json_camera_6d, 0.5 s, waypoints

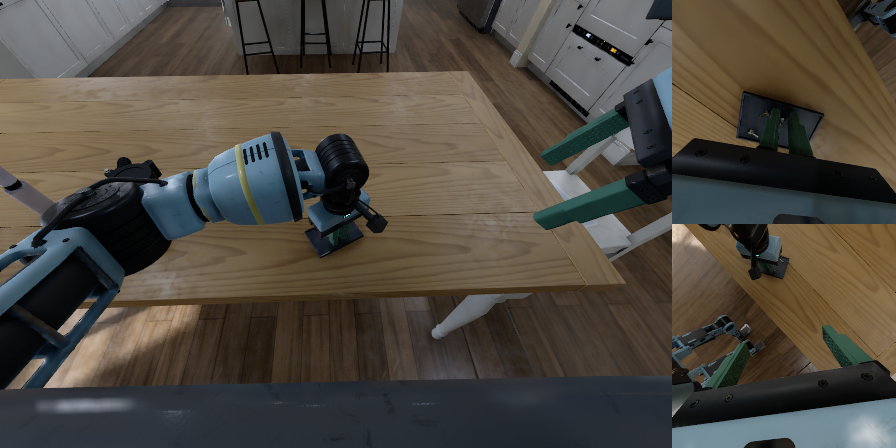R 246 -47 285, -37 36 86, 48 -71 51, 102. L 5 29 559, -2 58 82, -83 45 -34, 13. Base. Head -1 54. Camera 1252, 0 -59 -81
{"right": {"position": [0.246, -0.047, 0.285], "rotation": [-0.794, -0.602, -0.088, 0.483, -0.712, 0.510], "gripper": 0.102}, "left": {"position": [0.005, 0.029, 0.559], "rotation": [0.564, 0.680, -0.468, -0.825, 0.454, -0.335], "gripper": 0.013}, "base": [0.000, 0.000, 0.000], "head": [-0.018, 0.943]}

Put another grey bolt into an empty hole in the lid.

{"right": {"position": [0.245, -0.047, 0.285], "rotation": [-0.794, -0.602, -0.088, 0.483, -0.712, 0.510], "gripper": 0.102}, "left": {"position": [0.005, 0.033, 0.565], "rotation": [0.558, 0.684, -0.470, -0.830, 0.449, -0.332], "gripper": 0.013}, "base": [0.000, 0.000, 0.000], "head": [-0.018, 0.943]}
